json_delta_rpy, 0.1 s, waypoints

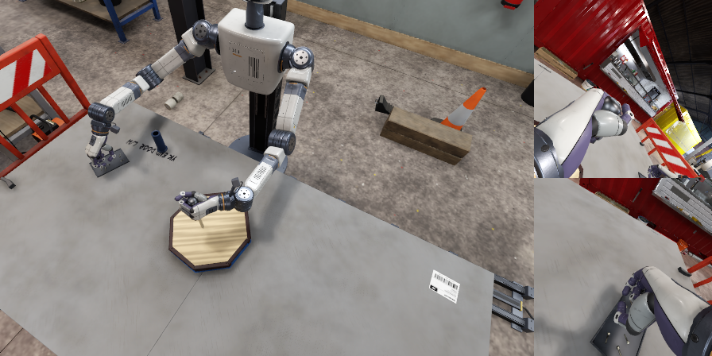R 681 -414 56, 4 17 -99, 97 -23 0, 4, tips 17 33 106, 18 61 108, 7 43 74, -10 40 66, -21 39 60. L 773 42 247, 0 -100 5, -99 0 -15, 0, tips 36 -64 103, 20 -35 72, 5 -33 72, -9 -29 69, -21 -28 67. Base. Camera 1071 446 1048, -51 -17 -84, -38 92 5

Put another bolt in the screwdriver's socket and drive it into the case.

{"right": {"position": {"x": 7.2, "y": -23.0, "z": -23.9}, "rotation": {"roll": 0.1, "pitch": -0.2, "yaw": -14.3}, "thumb": {"thumb_x": 0.3, "thumb_y": -0.7, "thumb_z": -0.2}, "index": {"index_x": 0.0, "index_y": 0.8, "index_z": -0.1}, "middle": {"middle_x": 0.0, "middle_y": 0.1, "middle_z": 0.2}, "ring": {"ring_x": 0.0, "ring_y": 0.1, "ring_z": -0.4}, "little": {"little_x": 0.1, "little_y": 0.0, "little_z": 0.1}}, "left": {"position": {"x": -0.5, "y": -0.3, "z": 1.4}, "rotation": {"roll": 0.1, "pitch": -0.1, "yaw": -0.1}, "thumb": {"thumb_x": -2.8, "thumb_y": -10.4, "thumb_z": -5.8}, "index": {"index_x": 0.9, "index_y": -8.0, "index_z": -18.9}, "middle": {"middle_x": 0.0, "middle_y": -11.1, "middle_z": -18.8}, "ring": {"ring_x": -1.1, "ring_y": -11.1, "ring_z": -19.8}, "little": {"little_x": -2.1, "little_y": -13.0, "little_z": -21.8}}, "base": {"forward": 0.0, "left": -0.3, "turn_left": 0.0}}
